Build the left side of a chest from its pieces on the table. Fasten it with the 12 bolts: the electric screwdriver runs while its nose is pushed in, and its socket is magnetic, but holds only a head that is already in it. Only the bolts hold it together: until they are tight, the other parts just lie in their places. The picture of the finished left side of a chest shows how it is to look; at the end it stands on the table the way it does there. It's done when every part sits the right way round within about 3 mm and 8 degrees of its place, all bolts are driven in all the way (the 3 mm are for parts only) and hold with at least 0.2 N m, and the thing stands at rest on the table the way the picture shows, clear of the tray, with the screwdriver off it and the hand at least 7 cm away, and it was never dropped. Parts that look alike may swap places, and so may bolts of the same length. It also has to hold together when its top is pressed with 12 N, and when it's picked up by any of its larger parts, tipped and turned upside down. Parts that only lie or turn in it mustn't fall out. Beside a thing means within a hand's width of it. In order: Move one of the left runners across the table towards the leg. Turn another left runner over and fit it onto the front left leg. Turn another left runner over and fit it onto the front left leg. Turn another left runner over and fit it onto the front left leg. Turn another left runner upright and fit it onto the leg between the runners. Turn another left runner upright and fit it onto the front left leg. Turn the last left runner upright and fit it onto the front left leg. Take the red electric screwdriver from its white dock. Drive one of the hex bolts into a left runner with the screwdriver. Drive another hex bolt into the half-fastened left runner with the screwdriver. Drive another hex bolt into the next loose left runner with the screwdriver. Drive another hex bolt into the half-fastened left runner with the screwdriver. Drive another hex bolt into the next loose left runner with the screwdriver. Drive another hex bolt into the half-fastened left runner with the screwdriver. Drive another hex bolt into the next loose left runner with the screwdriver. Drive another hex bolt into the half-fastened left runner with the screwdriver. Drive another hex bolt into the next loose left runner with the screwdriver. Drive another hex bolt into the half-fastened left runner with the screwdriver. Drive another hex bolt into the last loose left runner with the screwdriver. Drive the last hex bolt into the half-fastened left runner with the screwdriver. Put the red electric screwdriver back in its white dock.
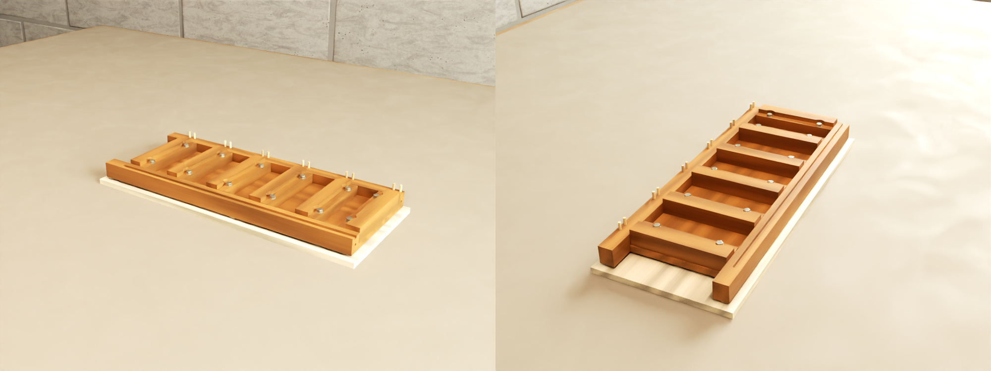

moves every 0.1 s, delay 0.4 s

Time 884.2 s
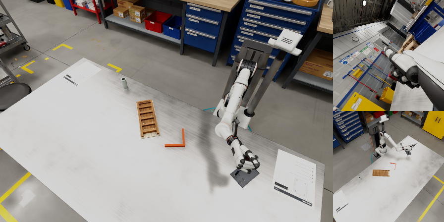C551 R625712338585492448448492415000t591636613i531553586m507551577r483552568l460555587e626682483

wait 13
R499500501
R499502501
R499502501
R499501501
R499501501
hold
R500499501
R501499501
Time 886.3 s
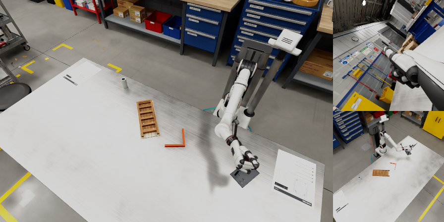C551 R624713338585492448448492415000t591636613i531553586m507551577r483552568l460555587e625682483

R501500501
R500500501
hold
R500500502
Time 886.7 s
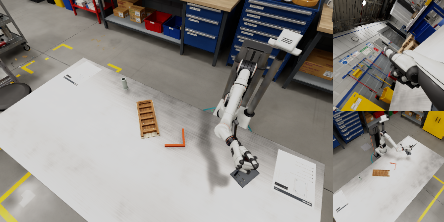C551 R624714338585492448448492415000t591636613i531553586m507551577r483552568l460555587e625682482

R500501502
R500498501
hold
hold
hold
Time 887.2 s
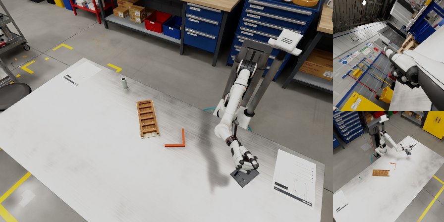C551 R624714338585492448448492415000t591636613i531553586m507551577r483552568l460555587e625682482

hold
hold
hold
hold
R499499501
